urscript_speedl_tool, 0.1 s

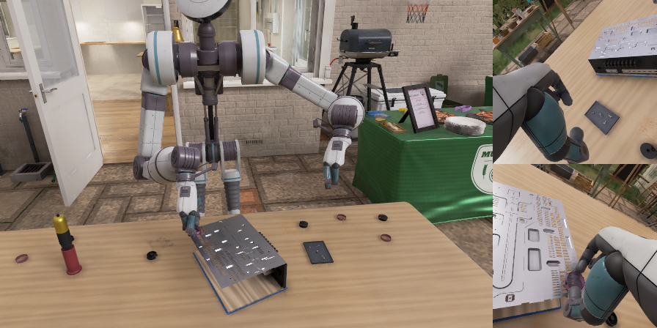R -183 669 912, 8 100 0, -6 0 -100, 16, tips 24 33 133, 26 83 135, 8 56 78. L 290 547 1009, 0 100 0, 30 0 95, 28, tips 24 -24 133, 25 -92 135, 9 -55 93. Base. Camera 782, 0 42 91, 100 1 0

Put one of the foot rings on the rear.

speedl(in_tool([0.000, 0.000, 0.000, 0.00, 0.00, 0.00]), a=5) # right
rq_move(252) # right
set_thumb([-0.003, -0.040, 0.013]) # right
set_index([-0.010, 0.037, 0.014]) # right
set_middle([0.000, 0.000, 0.000]) # right
speedl(in_tool([0.000, 0.000, 0.000, 0.00, 0.00, 0.00]), a=5) # left
rq_move(193) # left
set_thumb([0.000, 0.000, 0.000]) # left
set_index([0.000, 0.000, 0.000]) # left
set_middle([0.000, 0.000, 0.000]) # left
set_base([0.000, 0.000, 0.00])
